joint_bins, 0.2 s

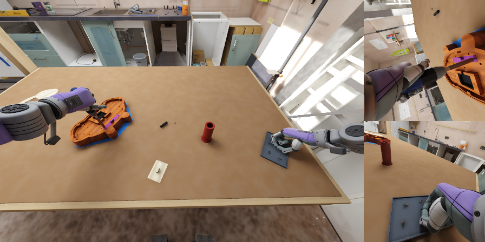R joints 68 83 -68 85 133 -37 -48, 440 -412 760, -12 27 -96, 92 40 0, 0, tips 17 40 107, 19 53 109, 7 43 74, -10 40 66. L joints 122 85 -114 118 -8 -28 19, 568 386 935, 76 53 -38, -56 83 3, 0, tips 65 -96 78, 21 -36 81, 4 -33 73, -11 -27 53. Torso joints 375. Base. Head 0 50. Camera 180 0 1250, 64 0 -77, 0 -100 0

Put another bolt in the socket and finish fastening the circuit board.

128 128 128 128 128 128 128 0 128 128 128 129 128 127 129 128 126 128 128 126 128 128 128 128 128 128 128 0 128 128 128 128 128 128 128 128 128 128 128 128 128 128 128 128 128 128
